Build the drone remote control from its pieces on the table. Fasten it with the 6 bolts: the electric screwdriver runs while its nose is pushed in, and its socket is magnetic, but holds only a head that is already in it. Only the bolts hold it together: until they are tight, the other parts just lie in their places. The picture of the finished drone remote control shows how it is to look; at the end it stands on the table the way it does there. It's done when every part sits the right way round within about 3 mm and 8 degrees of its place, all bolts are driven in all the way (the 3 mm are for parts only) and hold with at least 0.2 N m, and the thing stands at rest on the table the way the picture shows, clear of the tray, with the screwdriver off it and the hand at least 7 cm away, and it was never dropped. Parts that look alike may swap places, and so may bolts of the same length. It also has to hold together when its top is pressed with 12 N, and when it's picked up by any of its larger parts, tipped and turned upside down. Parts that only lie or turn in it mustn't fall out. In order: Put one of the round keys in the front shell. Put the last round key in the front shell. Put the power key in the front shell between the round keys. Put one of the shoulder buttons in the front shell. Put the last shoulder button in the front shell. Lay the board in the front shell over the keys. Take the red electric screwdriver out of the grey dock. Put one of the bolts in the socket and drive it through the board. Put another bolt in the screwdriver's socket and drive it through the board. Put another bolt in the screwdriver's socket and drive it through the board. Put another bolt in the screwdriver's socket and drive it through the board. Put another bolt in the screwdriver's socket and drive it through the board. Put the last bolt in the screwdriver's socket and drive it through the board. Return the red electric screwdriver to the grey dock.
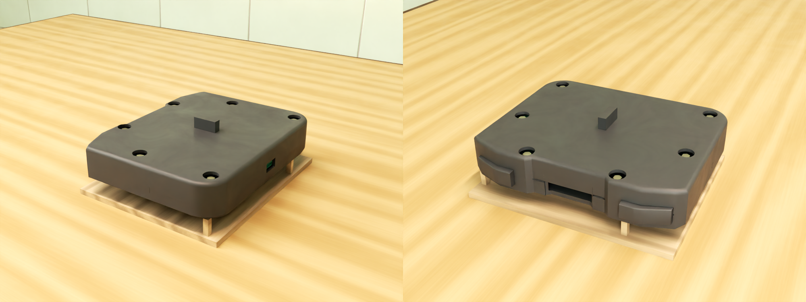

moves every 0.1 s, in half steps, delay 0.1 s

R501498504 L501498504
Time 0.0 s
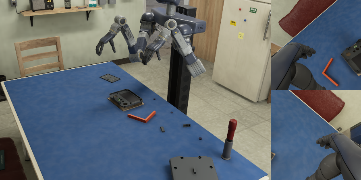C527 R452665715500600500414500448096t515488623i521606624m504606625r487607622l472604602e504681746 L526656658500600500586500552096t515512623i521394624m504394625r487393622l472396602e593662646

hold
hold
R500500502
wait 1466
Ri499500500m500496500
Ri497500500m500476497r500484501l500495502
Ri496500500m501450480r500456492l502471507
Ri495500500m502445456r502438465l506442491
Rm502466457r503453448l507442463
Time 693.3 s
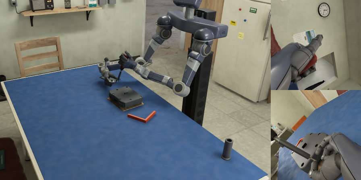C527 R469721717587520454453499412007t517531606i518563608m506543573r490539564l478539559e513705770 L477664715436442551549520585000t569406579i521453590m505464580r489470566l473461572e578707664

R505492485499488525500t500502499i500498499 L505490495501490494500
R508490480498486531500t501506497i501494497m500500498r500501498l501500498 L505492493500488492500
R510490476498486533500t501509496i502491496m500500497r500500497 L505494493499486492500
R512492475498486535500m500500497l501500497 L505496495499488492500
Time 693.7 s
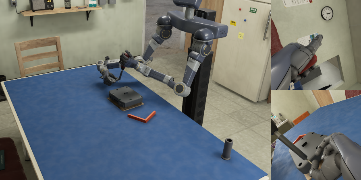C527 R470720713585536462463490408001t518535605i518559606m506543573r490541564l479539558e510703768 L477663714429446545543518589000t569406579i521453590m505464580r489470566l473461572e580709666

R511492473498486535500t499496502i499503502m500500499r499500500l500500499 L503496495498488490500
R513492473498486533500m500500502r500500502l500500502 L503496495498486490500
R515492473498484533500r500500502l500500502 L503494495498486490500
R516492475498484533500t500498501m500500502r500500502l500500502 L503494495498486490500
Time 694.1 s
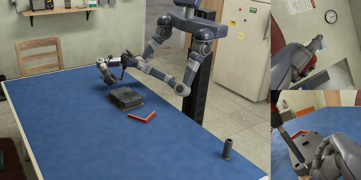C527 R472720708577557470477481405002t517534605i518560607m506543572r490540564l479539558e510703766 L477663712421451538535516592000t569406579i521453590m505464580r489470566l473461572e581710669

R516492475498486533500m500501502 L501498496496488491500
R518492476496486533500r500500501l500500501 L499498496496488491500
R520494476498486535500 L502498498496486491500
R520498474498486535500 L502498498496486491500
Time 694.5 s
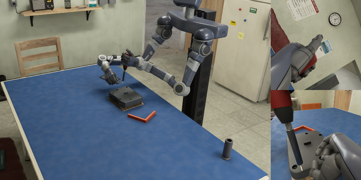C527 R474719703563574477494475403004t517533606i518561608m506544574r490540566l479539559e511703764 L476663711415458531527516595000t569406579i521453590m505464580r489470566l473461572e580711671

R520500474498484533500 L500500498496486491500
R520500476498484533500 L500500498496486491500e485494505
R518500476498486533500 L500502500494486489500
R518502476498486531500 L500502500494488489500
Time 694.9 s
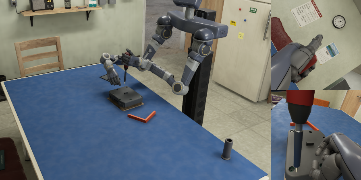C527 R477720697544588483512475404004t517533606i518561608m506544574r490540566l479539559e514704762 L475664710409465523517517597000t569406579i521453590m505464580r489470566l473461572e578710673

R516504479497486529500 L500504498494490491500
R513508483499490525500 L500506498495490493500
R510514488499492516500 L500510500497492494500
R507516493500496510500 L500514500497494496500
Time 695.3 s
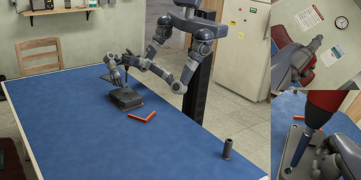C527 R479722693527595485525478406004t517533606i518561608m506544574r490540566l479539559e516705762 L475665710406471516511520597000t569406579i521453590m505464580r489470566l473461572e576710675

R506512497499498506500 L502510500
L502502500500500498500
hold
hold
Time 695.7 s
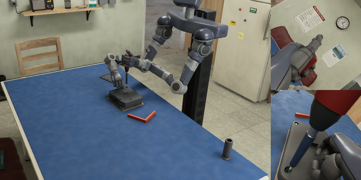C527 R479724692523596485527479406004t517533606i518561608m506544574r490540566l479539559e517706762 L474667710405472515509521597000t569406579i521453590m505464580r489470566l473461572e576710675

hold
hold
hold
hold
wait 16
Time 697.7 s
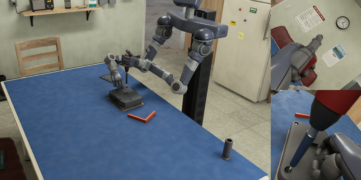C527 R479724692524596485527479406004t517533606i518561608m506544574r490540566l479539559e517706762 L474667710405472515509521597000t569406579i521453590m505464580r489470566l473461572e576710675

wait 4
L504502501
L507508503
L507510503
L504510501
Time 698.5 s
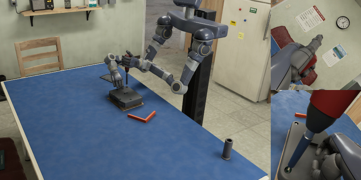C527 R479724692524596485527479406004t517533606i518561608m506544574r490540566l479539559e517706762 L475669710405472515509521597000t569406579i521453590m505464580r489470566l473461572e577710676

L502508500
L502504502
L502502502
L502502502
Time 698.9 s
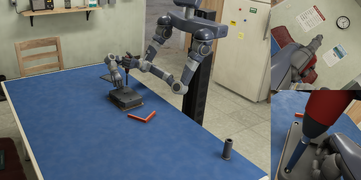C527 R479724692524596485527479406004t517533606i518561608m506544574r490540566l479539559e517706762 L475671710405472515509521597000t569406579i521453590m505464580r489470566l473461572e577711676

hold
hold
L504498499
hold
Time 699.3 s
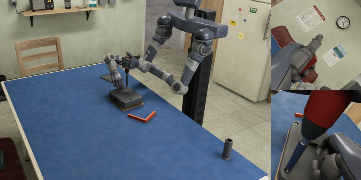C527 R479724692524596485527479406004t517533606i518561608m506544574r490540566l479539559e517706762 L475671710405472515509521597000t569406579i521453590m505464580r489470566l473461572e578711676

hold
hold
hold
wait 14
L502502500
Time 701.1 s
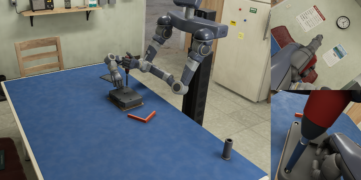C527 R479724692524596485527479406004t517533606i518561608m506544574r490540566l479539559e517706762 L475671710405472515509521597000t569406579i521453590m505464580r489470566l473461572e578711676

L500506500
L502510500
L504510499
L504512499e499500494
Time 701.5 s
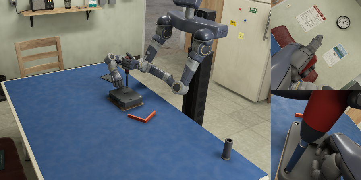C527 R479724692524596485527479406004t517533606i518561608m506544574r490540566l479539559e517706762 L475673710405472515510521597000t569406579i521453590m505464580r489470566l473461572e578711676

L502510502
L502508500
L502510502
L502510500
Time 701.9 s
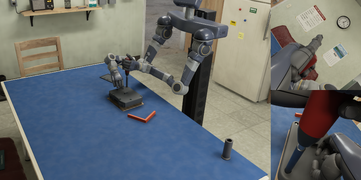C527 R479724692524596485527479406004t517533606i518561608m506544574r490540566l479539559e517706762 L475675710405472515509521597000t569406579i521453590m505464580r489470566l473461572e578711675

L502510500
hold
hold
L502508502
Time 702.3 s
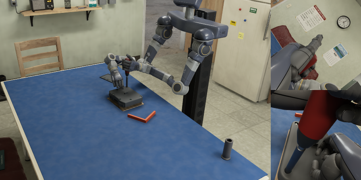C527 R479724692524596485527479406004t517533606i518561608m506544574r490540566l479539559e517706762 L475675710405472515509521597000t569406579i521453590m505464580r489470566l473461572e578711675

hold
L500508502
L500510500
hold
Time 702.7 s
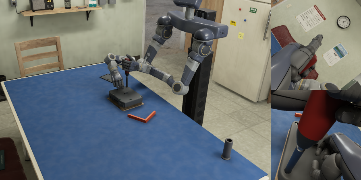C527 R479724692524596485527479406004t517533606i518561608m506544574r490540566l479539559e517706762 L475676710405472515509521597000t569406579i521453590m505464580r489470566l473461572e578711675

hold
hold
L504508499
hold
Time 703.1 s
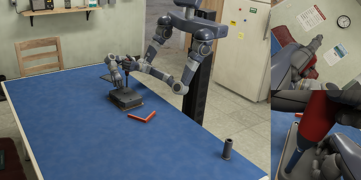C527 R479724692524596485527479406004t517533606i518561608m506544574r490540566l479539559e517706762 L475676710405473515510521597000t569406579i521453590m505464580r489470566l473461572e578711675

L504508501
hold
L502508502
L502510500
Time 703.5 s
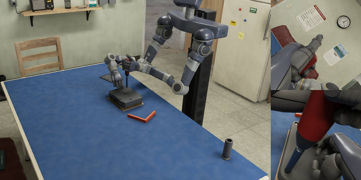C527 R479724692524596485527479406004t517533606i518561608m506544574r490540566l479539559e517706762 L475676710405472515509521597000t569406579i521453590m505464580r489470566l473461572e578711676

hold
hold
hold
L502510500
